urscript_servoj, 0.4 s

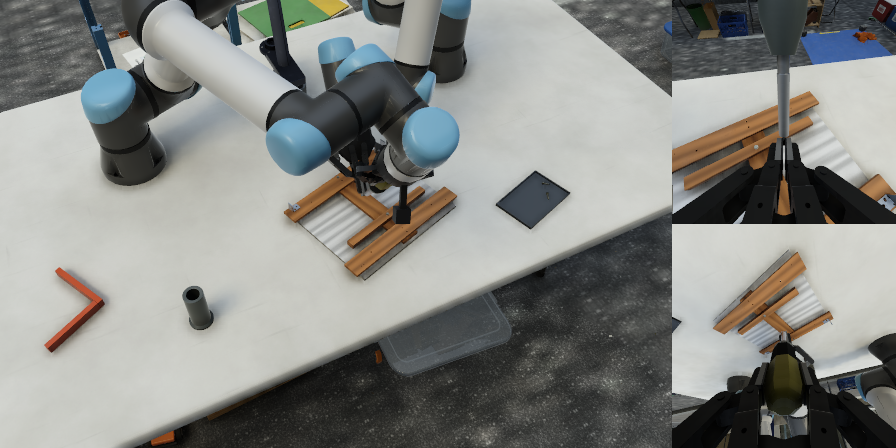R joints 20 35 57 62 75 37, 562 -26 252, -53 8 -85, -33 -94 11, 33. L joints 45 24 129 196 116 -155, 443 -6 108, 74 -13 -67, -17 -98 0, 2. Camera 1210 -422 1073, -56 26 -78, 43 90 -1
servoj([0.3545, 0.6032, 0.9907, 1.0859, 1.3110, 0.6539]) # right
rq_move(155) # right
servoj([0.7862, 0.4262, 2.2508, 3.4197, 2.0166, -2.7061]) # left
rq_move(249) # left

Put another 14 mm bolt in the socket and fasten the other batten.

servoj([0.3530, 0.6058, 0.9844, 1.0772, 1.3074, 0.6513]) # right
rq_move(189) # right
servoj([0.7854, 0.4302, 2.2488, 3.4220, 2.0159, -2.7068]) # left
rq_move(204) # left
